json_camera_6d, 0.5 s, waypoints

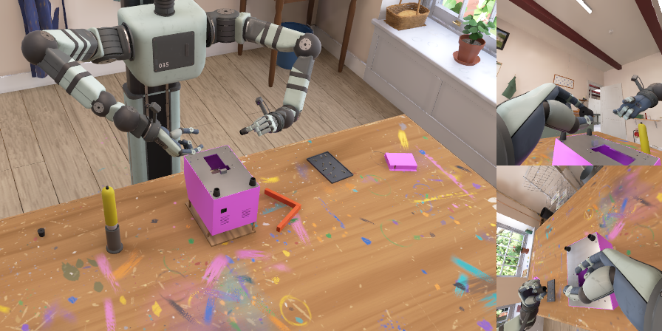R -142 -72 1547, 84 -22 49, 29 95 -7, 18, tips 13 18 104, 13 60 105, 5 36 62, -8 34 56. L -6 -102 1634, -83 42 -36, -34 11 93, 6, tips 13 -26 105, 13 -53 105, 6 -37 56, -9 -35 49. Base. Camera 1218, 7 -77 -63
{"right": {"position": [-0.142, -0.072, 1.547], "rotation": [0.455, -0.204, -0.867, 0.288, 0.955, -0.074], "gripper": 0.018, "thumb": [0.013, 0.018, 0.104], "index": [0.013, 0.060, 0.105], "middle": [0.005, 0.036, 0.062], "ring": [-0.008, 0.034, 0.056]}, "left": {"position": [-0.006, -0.102, 1.634], "rotation": [-0.431, -0.901, -0.048, -0.342, 0.113, 0.933], "gripper": 0.006, "thumb": [0.013, -0.026, 0.105], "index": [0.013, -0.053, 0.105], "middle": [0.006, -0.037, 0.056], "ring": [-0.009, -0.035, 0.049]}, "base": [0.000, 0.000, 0.000]}

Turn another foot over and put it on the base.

{"right": {"position": [-0.118, -0.080, 1.561], "rotation": [0.383, -0.137, -0.913, 0.285, 0.958, -0.024], "gripper": 0.018, "thumb": [0.013, 0.017, 0.105], "index": [0.013, 0.060, 0.105], "middle": [0.005, 0.036, 0.063], "ring": [-0.008, 0.034, 0.056]}, "left": {"position": [-0.061, -0.097, 1.586], "rotation": [-0.280, -0.960, 0.027, -0.382, 0.137, 0.914], "gripper": 0.000, "thumb": [0.014, -0.033, 0.103], "index": [0.014, -0.047, 0.104], "middle": [0.005, -0.036, 0.057], "ring": [-0.009, -0.035, 0.049]}, "base": [0.000, 0.000, 0.000]}
